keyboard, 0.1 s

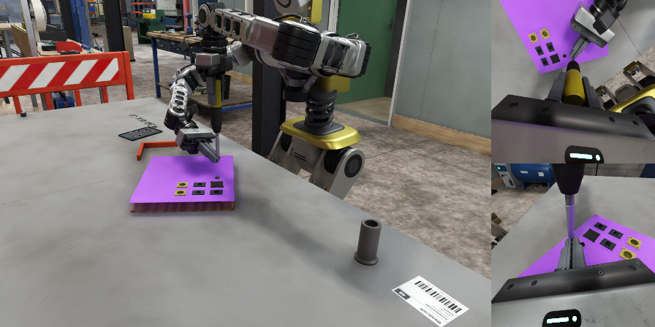R -89 408 1005, 64 37 -68, -65 -21 -73, 2. L -80 232 1001, 0 100 -1, 45 1 89, 30. Base. Camera 485, 0 39 92, 100 0 0

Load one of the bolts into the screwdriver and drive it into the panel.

R> i2 l2 x2 L> x10
